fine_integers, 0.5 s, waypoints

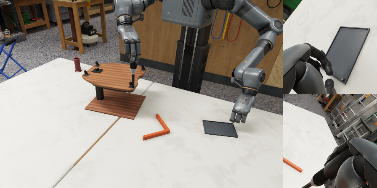R 633 104 1085, 8 7 -99, 49 87 10, 17, tips 9 31 122, 25 66 124, 6 62 123, -14 43 57. L 336 506 800, -13 7 -99, -99 -7 13, 0, tips 18 -35 107, 25 -58 108, 6 -44 75, -13 -40 67. Base. Camera 1198 638 1406, -64 -55 -54, -66 75 2
63273,10358,108529,7858,29774,1301,1690,906,3061,12199,2528,6604,12356,560,6197,12326,-1355,4279,5662,33584,50604,79992,22556,-21213,-2250,0,1765,-3497,10730,2493,-5769,10842,560,-4376,7462,-1306,-3980,6681,0,0,0

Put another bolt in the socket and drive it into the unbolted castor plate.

63439,10325,106748,7865,30034,1277,228,2078,6466,10687,2416,5175,11841,560,4744,11634,-1344,4283,5654,33846,50639,79826,22530,-21192,-2278,0,1771,-3492,10723,2527,-5772,10839,560,-4379,7416,-1324,-4029,6633,-7,3,4
